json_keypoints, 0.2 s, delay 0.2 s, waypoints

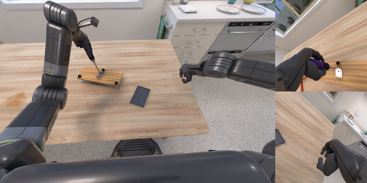R 441 -286 143, 0 0 -100, 100 0 0, 2, tips 18 34 107, 18 60 108, 7 43 74, -10 40 66, -21 39 60. L 601 245 226, -6 1 -100, -97 -25 6, 23, tips 15 -27 124, 24 -65 125, 6 -66 124, -10 -42 57, -22 -42 51. Base. Head -3 53. Camera 106 -6 561, 53 -3 -84, -6 -100 0
{"right": {"points": [441.5, -286.8, 262.6, 429.8, -286.3, 142.7, 452.3, -286.2, 142.6], "thumb": [17.6, 34.1, 106.6], "index": [18.5, 60.0, 107.8], "middle": [6.6, 43.2, 73.7], "ring": [-9.7, 40.0, 66.1], "little": [-21.2, 39.1, 59.5]}, "left": {"points": [608.3, 243.2, 345.3, 579.8, 239.2, 226.8, 621.3, 249.8, 224.3], "thumb": [15.5, -27.2, 123.6], "index": [24.0, -64.6, 124.7], "middle": [5.7, -65.6, 124.3], "ring": [-10.2, -42.4, 56.7], "little": [-21.9, -41.8, 51.0]}, "base": [0.0, 0.0, 0.000], "head": [-0.059, 0.922]}

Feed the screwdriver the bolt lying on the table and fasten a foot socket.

{"right": {"points": [441.2, -286.9, 262.7, 429.5, -286.4, 142.7, 452.2, -286.3, 142.7], "thumb": [17.6, 34.7, 106.9], "index": [17.8, 60.6, 108.3], "middle": [6.6, 43.3, 73.1], "ring": [-9.7, 40.0, 66.2], "little": [-21.1, 39.2, 60.0]}, "left": {"points": [607.6, 241.9, 343.2, 586.1, 240.5, 224.3, 613.3, 247.5, 222.7], "thumb": [17.4, -49.4, 116.7], "index": [22.2, -54.4, 121.6], "middle": [6.2, -57.2, 121.0], "ring": [-10.0, -42.1, 56.4], "little": [-21.5, -41.8, 50.9]}, "base": [-0.3, 0.3, 0.000]}
